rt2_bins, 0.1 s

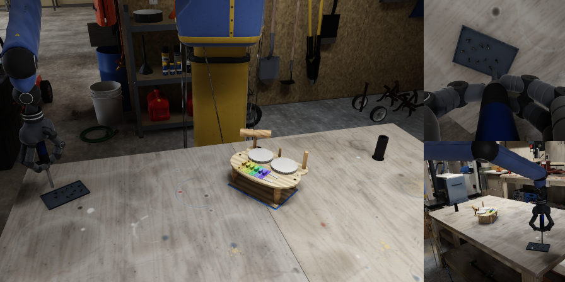R 792 -584 137, -2 -3 -100, 88 -48 0, 13, tips 0 -21 158, 15 15 159, -15 15 159. Base. Camera 1749 16 793, -87 -3 -50, -4 100 0

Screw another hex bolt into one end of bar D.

0 128 127 127 128 128 128 254 128 128 128 128 128 128 128 128 128 128 128 128
